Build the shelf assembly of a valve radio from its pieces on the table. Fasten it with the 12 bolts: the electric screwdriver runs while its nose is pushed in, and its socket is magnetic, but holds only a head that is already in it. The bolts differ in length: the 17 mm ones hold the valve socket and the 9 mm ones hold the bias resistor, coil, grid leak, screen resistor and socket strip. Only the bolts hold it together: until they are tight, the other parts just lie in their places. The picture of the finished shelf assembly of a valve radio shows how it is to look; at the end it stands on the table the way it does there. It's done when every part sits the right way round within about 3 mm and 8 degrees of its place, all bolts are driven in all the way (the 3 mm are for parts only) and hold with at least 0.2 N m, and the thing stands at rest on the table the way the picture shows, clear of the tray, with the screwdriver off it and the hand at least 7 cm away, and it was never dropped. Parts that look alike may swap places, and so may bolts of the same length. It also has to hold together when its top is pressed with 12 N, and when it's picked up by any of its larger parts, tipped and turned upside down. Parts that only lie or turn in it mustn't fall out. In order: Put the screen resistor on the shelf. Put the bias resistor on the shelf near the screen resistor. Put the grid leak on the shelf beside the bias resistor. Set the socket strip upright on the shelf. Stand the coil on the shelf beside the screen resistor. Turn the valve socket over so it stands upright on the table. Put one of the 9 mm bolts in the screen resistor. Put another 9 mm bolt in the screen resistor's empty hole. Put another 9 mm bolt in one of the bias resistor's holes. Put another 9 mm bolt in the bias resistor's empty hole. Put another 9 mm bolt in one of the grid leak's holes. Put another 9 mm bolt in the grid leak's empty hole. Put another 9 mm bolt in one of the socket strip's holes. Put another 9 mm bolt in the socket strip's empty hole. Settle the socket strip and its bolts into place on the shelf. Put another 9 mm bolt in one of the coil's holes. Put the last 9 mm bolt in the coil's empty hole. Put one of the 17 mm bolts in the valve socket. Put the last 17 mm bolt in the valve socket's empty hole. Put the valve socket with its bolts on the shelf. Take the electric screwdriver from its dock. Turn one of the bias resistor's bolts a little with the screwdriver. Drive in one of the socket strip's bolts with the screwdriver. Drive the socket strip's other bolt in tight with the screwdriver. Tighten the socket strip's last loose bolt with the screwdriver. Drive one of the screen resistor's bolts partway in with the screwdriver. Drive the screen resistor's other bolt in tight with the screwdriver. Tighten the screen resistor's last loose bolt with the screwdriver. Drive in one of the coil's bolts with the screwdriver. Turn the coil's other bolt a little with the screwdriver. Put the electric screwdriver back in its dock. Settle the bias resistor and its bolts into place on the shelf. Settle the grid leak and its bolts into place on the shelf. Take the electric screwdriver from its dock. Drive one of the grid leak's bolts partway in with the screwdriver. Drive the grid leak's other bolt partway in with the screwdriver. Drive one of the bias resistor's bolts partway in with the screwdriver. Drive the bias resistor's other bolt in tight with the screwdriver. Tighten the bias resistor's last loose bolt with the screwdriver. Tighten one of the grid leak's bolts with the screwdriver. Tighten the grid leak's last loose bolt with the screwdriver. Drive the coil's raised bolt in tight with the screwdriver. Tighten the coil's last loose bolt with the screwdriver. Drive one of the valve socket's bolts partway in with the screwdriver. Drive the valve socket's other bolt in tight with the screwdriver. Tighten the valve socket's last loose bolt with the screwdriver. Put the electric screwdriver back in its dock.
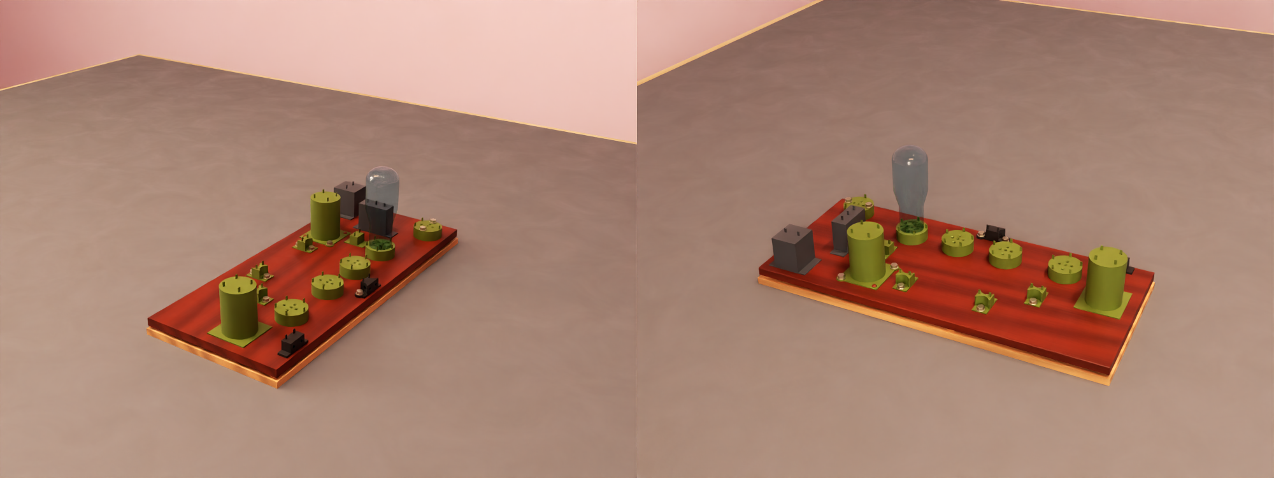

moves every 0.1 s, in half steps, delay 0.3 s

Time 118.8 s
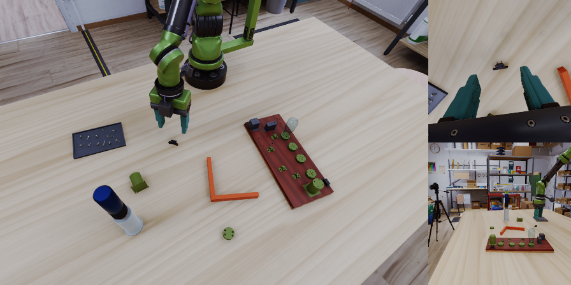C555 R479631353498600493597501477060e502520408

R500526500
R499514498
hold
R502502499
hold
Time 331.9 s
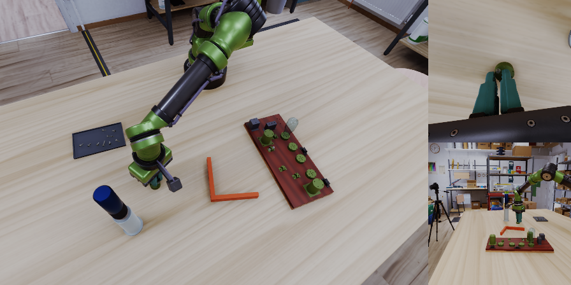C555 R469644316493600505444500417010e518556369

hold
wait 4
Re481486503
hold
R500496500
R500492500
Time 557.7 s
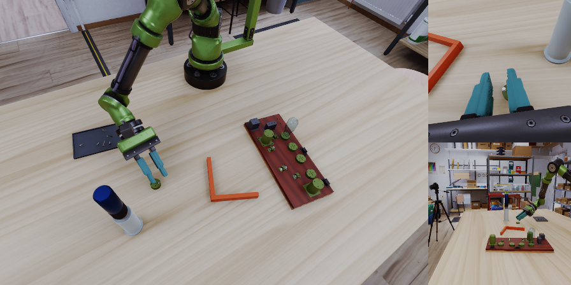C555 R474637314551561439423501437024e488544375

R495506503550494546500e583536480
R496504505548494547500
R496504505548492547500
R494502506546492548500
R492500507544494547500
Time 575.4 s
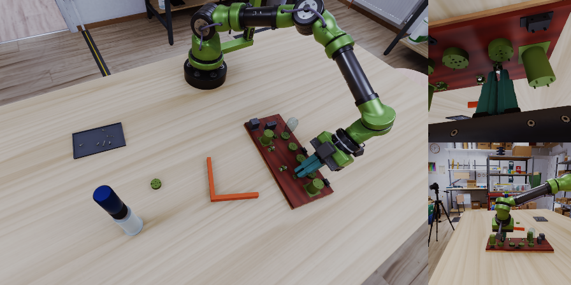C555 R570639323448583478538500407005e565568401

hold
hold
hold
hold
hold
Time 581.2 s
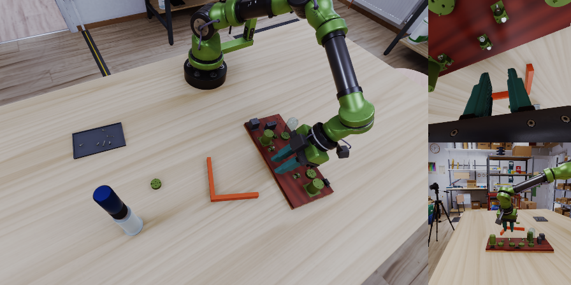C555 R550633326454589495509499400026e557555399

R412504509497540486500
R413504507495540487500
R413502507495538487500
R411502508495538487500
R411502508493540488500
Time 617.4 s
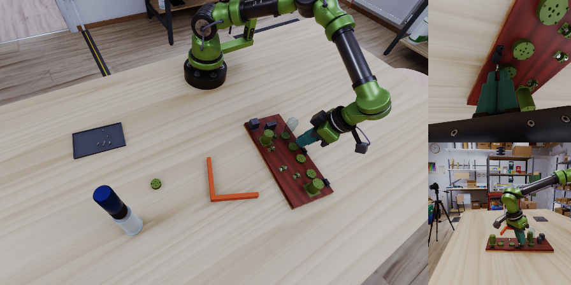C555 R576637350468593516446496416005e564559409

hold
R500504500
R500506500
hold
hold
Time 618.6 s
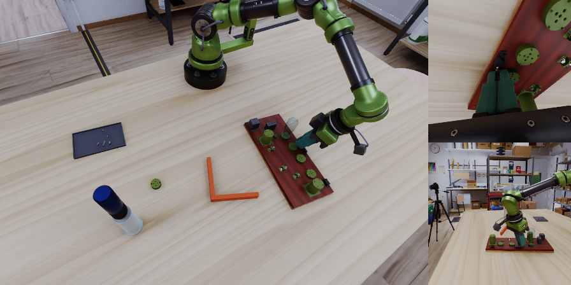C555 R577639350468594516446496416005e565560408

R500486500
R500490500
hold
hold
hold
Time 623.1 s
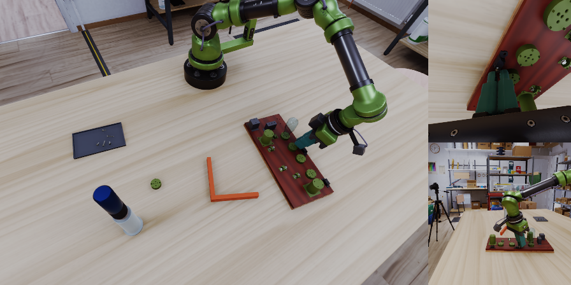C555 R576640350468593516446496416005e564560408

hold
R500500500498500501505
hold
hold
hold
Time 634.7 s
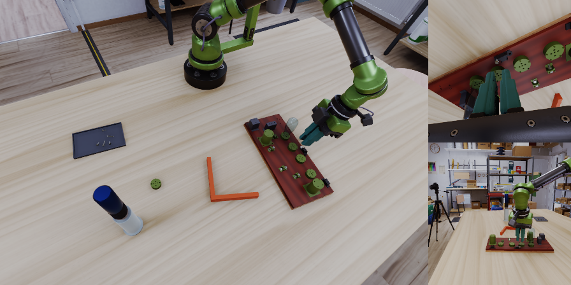C555 R578633348472596491517496402010e558547414

R507500496504434495500
R505500497504434495500
R506500499505434497500
R508498498506434499500
R509500500506434499500
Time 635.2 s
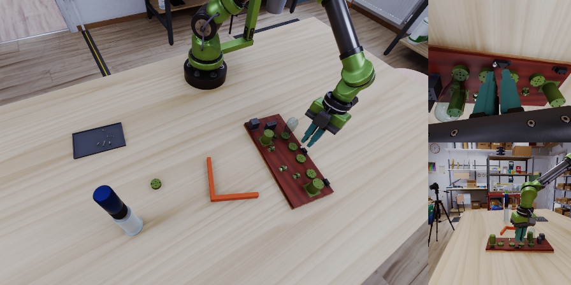C555 R580633347486597481573497431010e551539414

R507500501506434499500
R507500501506434499500
R504500500504434500516
R505502502505432502500
R505502502506432503500
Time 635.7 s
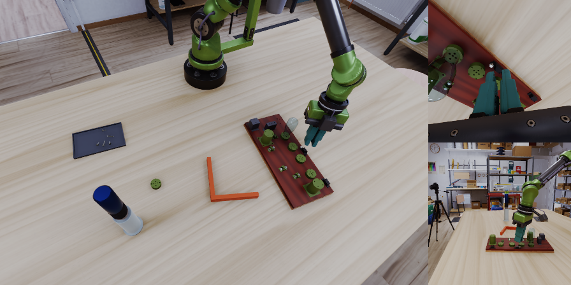C555 R582633347500598482599498487010e543534409

R505500502506434503500
R504500503506434503500
R503500501504432503500
R503502501504432503500
R504502503503434505500
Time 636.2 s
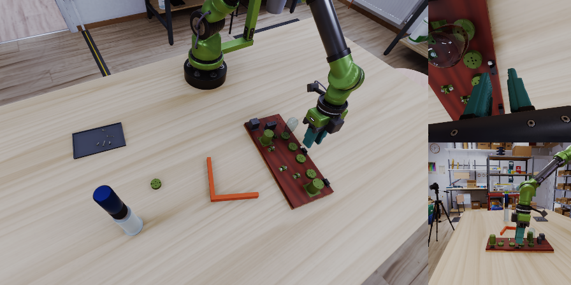C555 R583634347507599490588499548026e537533402

R503502501503434505500
R503502501503432505500
R502504499501432506500
R502506499499434507500
R502506499498434505500
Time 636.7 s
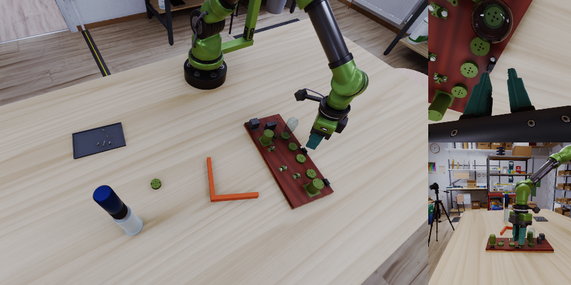C555 R584634348507600498543499590026e533535396

R502508499500438504500
R502508499500448504500
R502510499497458504500
R503512501499468503500
R501514502499478503500
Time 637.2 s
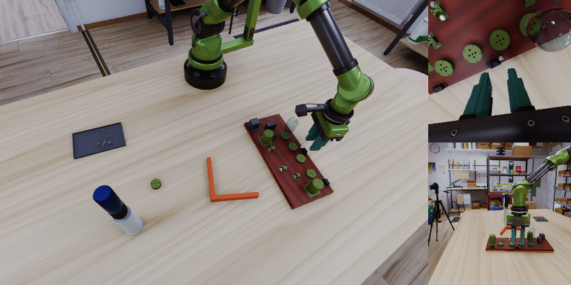C555 R585636347502600501484499599026e533538391

R500512500498488501500
R500508500
hold
hold
hold
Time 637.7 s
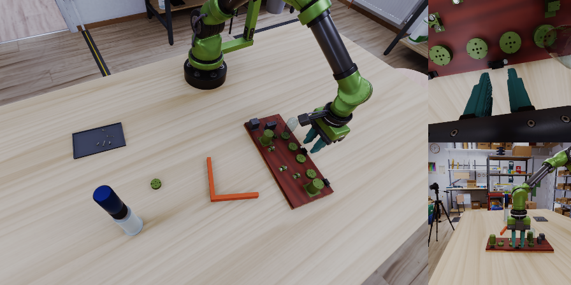C555 R585639348499600500462500592026e534540389

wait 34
R500500500500500500497
R500506500
R500512500
R500514500500500500507
R500512500
R500510500
R500506500500500500491
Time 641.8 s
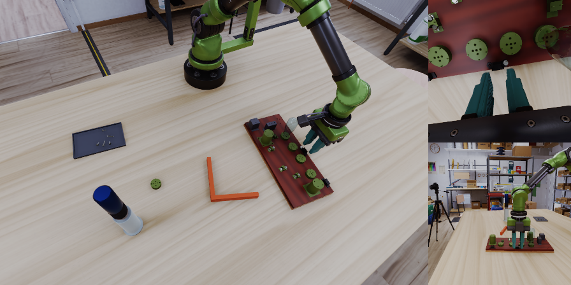C555 R585640347500600500462500592023e534541389

R500504500
hold
hold
hold
hold
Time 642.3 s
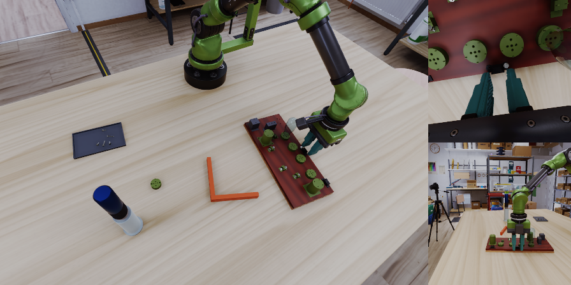C555 R585642347499600500462500592021e535542388

R500500500500500500496
hold
hold
hold
hold
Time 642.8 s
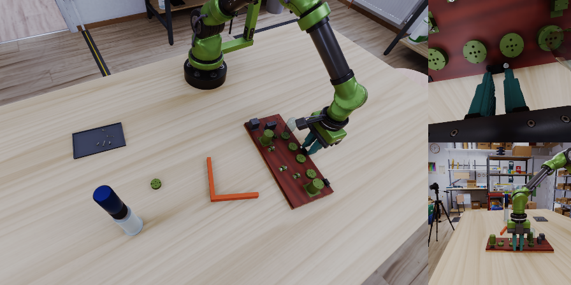C555 R585642347499600500462500592018e535542388

hold
R500496500
R500494500
R500492500
R500494500
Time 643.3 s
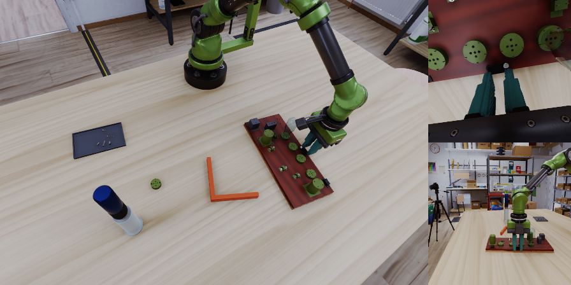C555 R585642347499600500462500592018e535542388

hold
R498500501
hold
hold
hold
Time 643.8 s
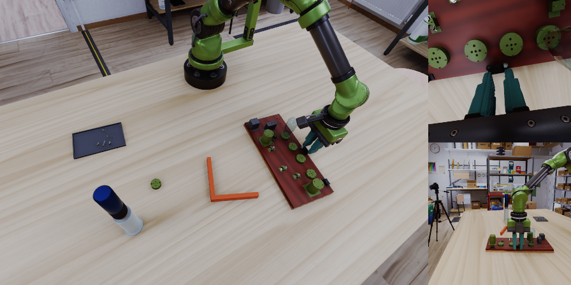C555 R585641347500600500462500592018e534541389

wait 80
R502500499
hold
hold
R499500498
R499502498
hold
R500502500
hold
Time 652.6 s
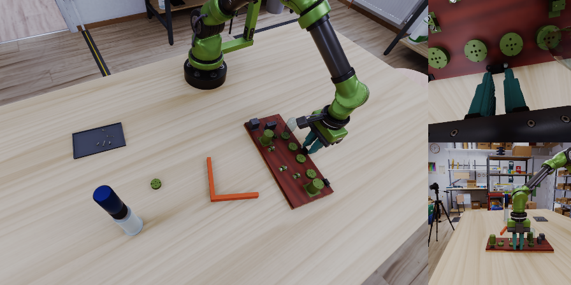C555 R585641347499600500462500592018e534541389

R500502500
R500502500
R501502502
hold
R499502503
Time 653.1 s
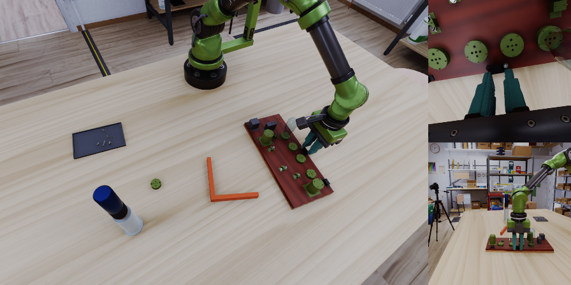C555 R585642347499600500462500592018e534541388

R498502501
R500502500
hold
R500502500
hold
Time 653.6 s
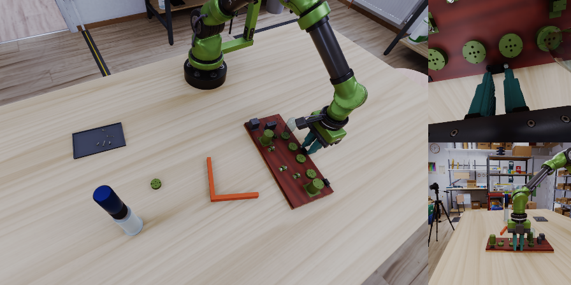C555 R585642348499600500462500592018e534541388

hold
hold
hold
hold
hold
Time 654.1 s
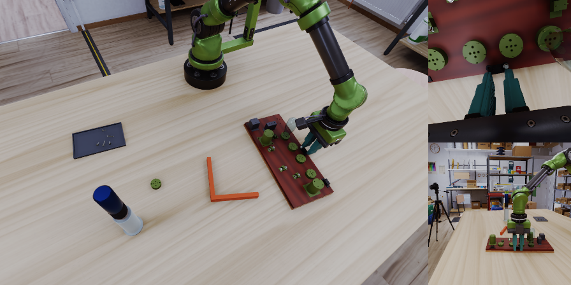C555 R585642348499600500462500592018e534541388

hold
hold
hold
hold
hold
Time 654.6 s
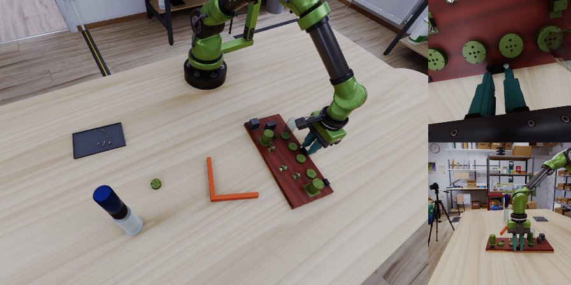C555 R585642348499600500462500592018e534541388

hold
hold
hold
hold
hold
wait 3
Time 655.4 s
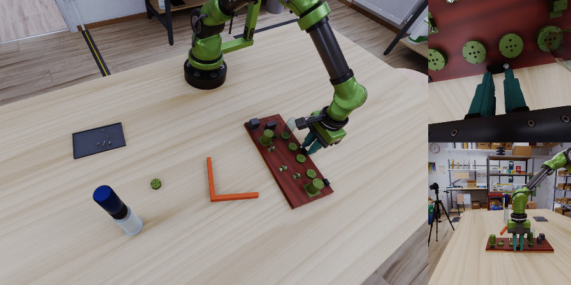C555 R585642348499600500462500592018e534541388

hold
hold
hold
hold
hold
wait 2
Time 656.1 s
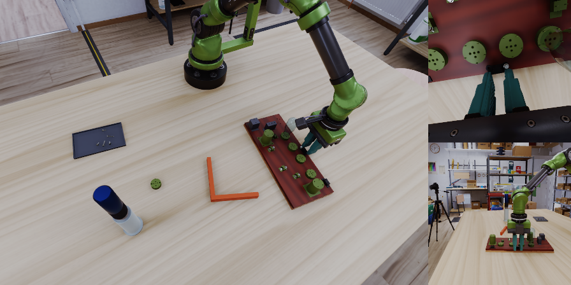C555 R585642348499600500462500592018e534541388

hold
hold
hold
hold
hold
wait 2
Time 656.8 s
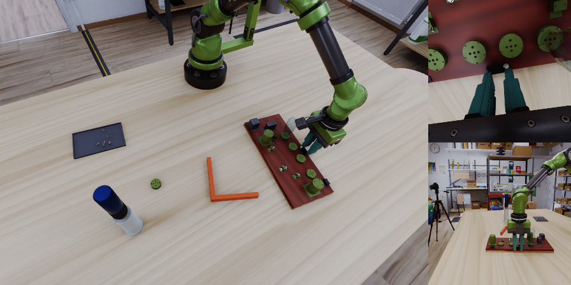C555 R585642348499600500462500592018e534541388

hold
hold
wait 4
R500500500500500500515
R500500500500500500504
hold
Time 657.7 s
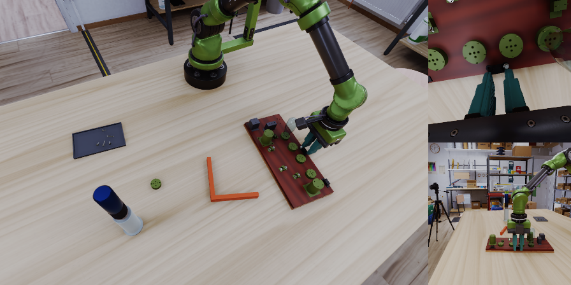C555 R585642348499600500462500592018e534541388

hold
hold
hold
hold
hold
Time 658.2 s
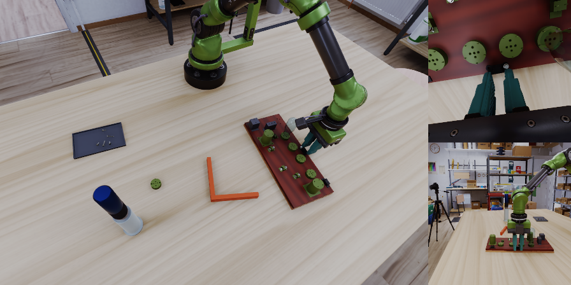C555 R585642348499600500462500592018e534541388

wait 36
R500498500
R500486500
R495472496500500500504
R480462484
R460460472501498502500
R439464463
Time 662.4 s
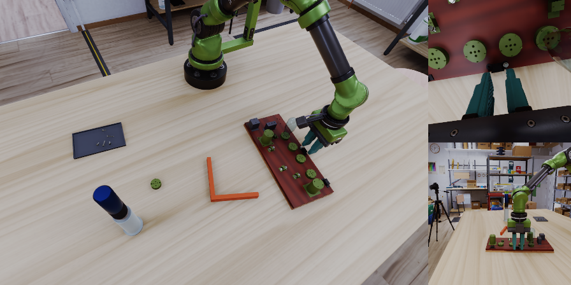C555 R585640348500600500462500592022e534541389

R424472457
R415478457501500502500
R413482458502498504500
R415488465
R415490469
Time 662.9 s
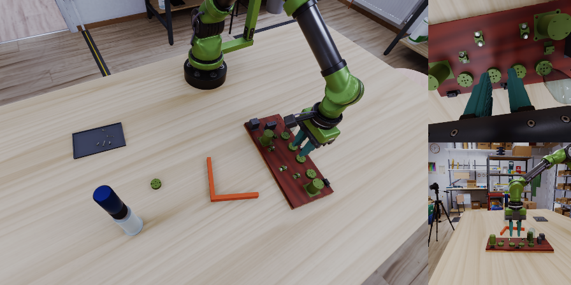C555 R570631339499600500461499592026e526536389

R414492472501500502500
R411494475502498504500
R413496474
R413496474
R409496479501498502500
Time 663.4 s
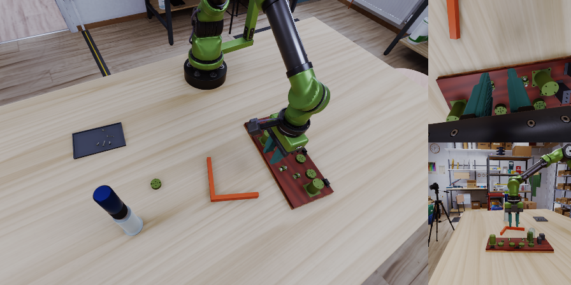C555 R546628330497600502460497592026e515533388

R406498483500498504500
R406498487
R409498493501500502500
R411498496502500504500
R409500497502498504500
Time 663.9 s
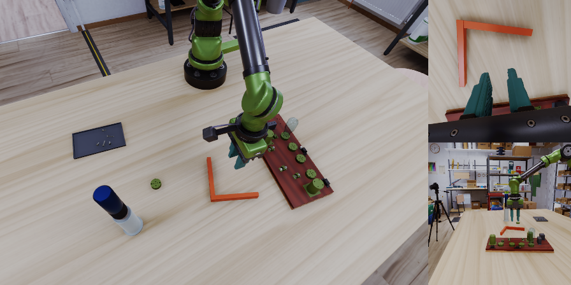C555 R521627324495600502459496591026e506531388

R407500501
R404500504
R406500508501500502500
R406500512502498504500
R408502516500498504500
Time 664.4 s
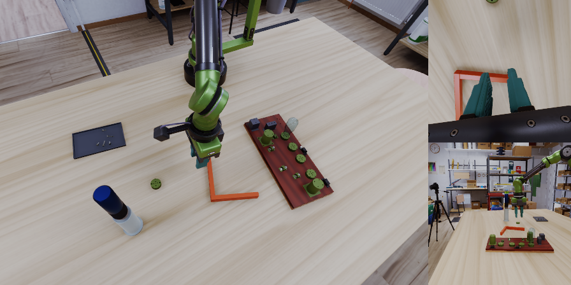C555 R496627324493600503458494590026e497530389

R410504519
R411506521501500502500
R411506526502498504500
R412508530
R414510535e480500509
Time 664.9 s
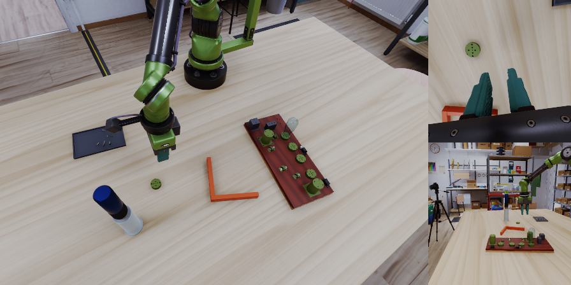C555 R471627328491600503457493590026e488529391

R415512540501500502500e489500504
R416512542e491502500
R418516542502498504500e490504499
R422520545e488506495
R424524548
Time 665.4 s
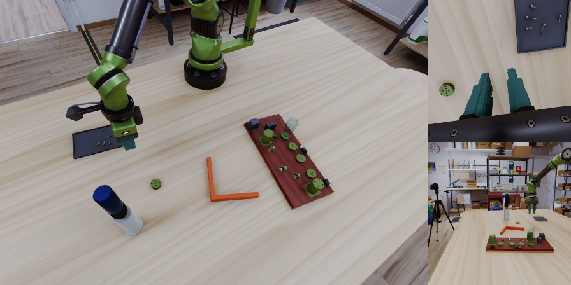C555 R448630338489599504456491589026e482530393

R428528548499500503500e481510494
R439528542
R451524536501498502500
R462524530
R474522519501500502500
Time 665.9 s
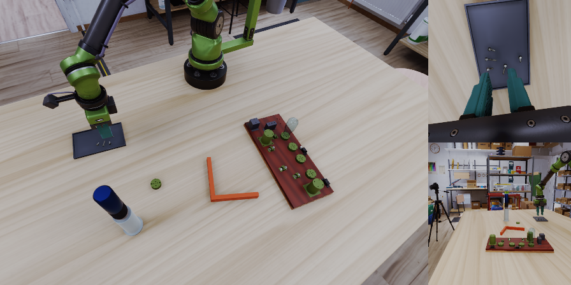C555 R427636350487599505456490589026e477532392

R482518510
R491512505
R496504502
hold
R500500500
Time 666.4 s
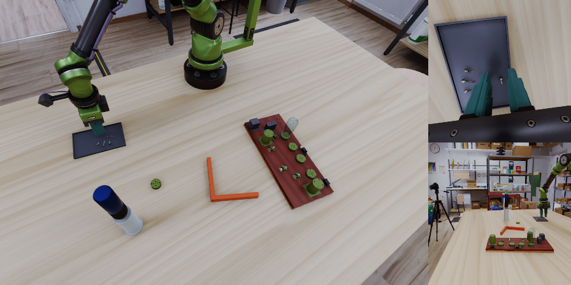C555 R419642356487599505455489589026e472534391

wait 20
R500500500500500500484
hold
hold
hold
hold
hold
hold
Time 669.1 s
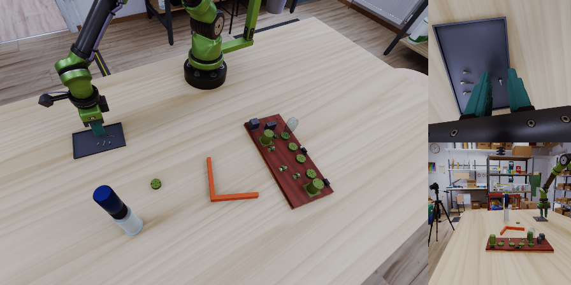C555 R419643356487599505455489589020e471535391

R499504498498500501500
R496508497
R496510497499500503500
R497510499
R500510500
R500510500500500500491
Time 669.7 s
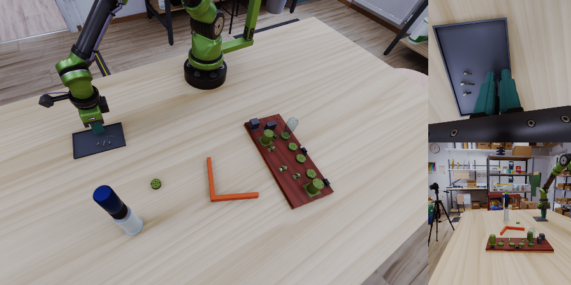C555 R419643356486599505455490589009e471535391

R500506500
hold
hold
hold
hold
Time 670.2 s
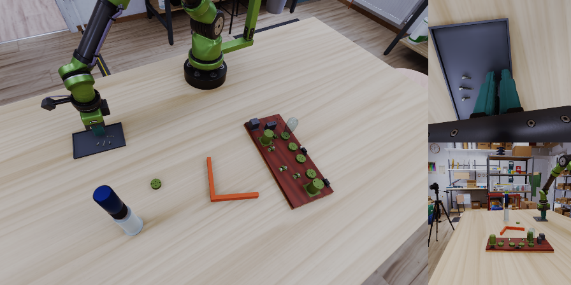C555 R418646356485599504455489589009e471536390

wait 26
R502496499
R506486494499500503500
R516474487495502507500
R527464474490502515500
R539460463486502521500
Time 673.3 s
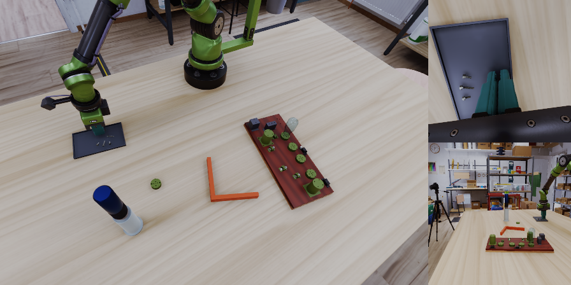C555 R419645356485599504455489589006e471536390

R552464453483502527500e587476500
R560472447481502533500
R562478443481500536500
R562484443480500534500e607510483
R563488445480502534500e614524479
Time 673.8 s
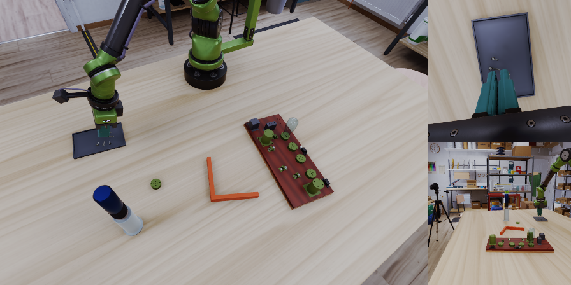C555 R429636346466594493459492591006e485530392

R565492444481502536500
R566492441479500537500
R566492441479500537500
R569492442479500537500
R570496444480500538500
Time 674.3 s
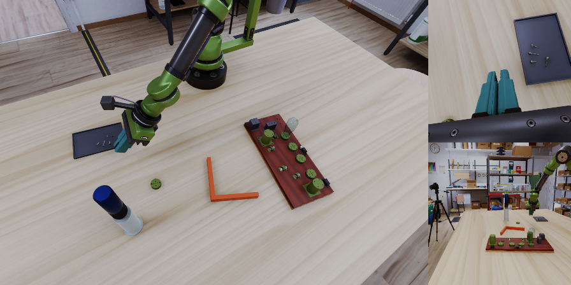C555 R445632331438575478461495592006e516535386

R571504446482500537500
R568510449482500535500
R556516456485500531500
R543518463488500525500
R532518471492498518500
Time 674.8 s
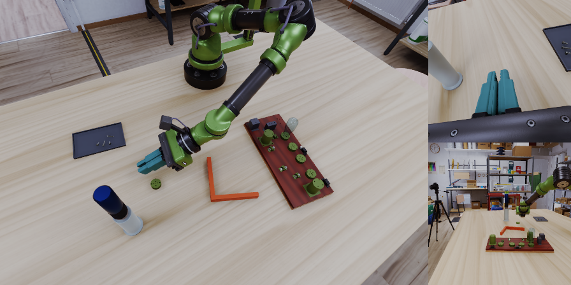C555 R464631316417544467462498593006e553564386

R523516480493498513500
R513514491498500508500
R507512496499500503500
hold
hold
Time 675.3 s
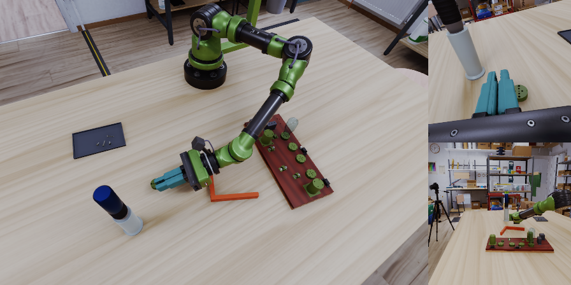C555 R473636308410524463462500593006e562587389

hold
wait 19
R499502503
R496504509
R494504515
R493504517
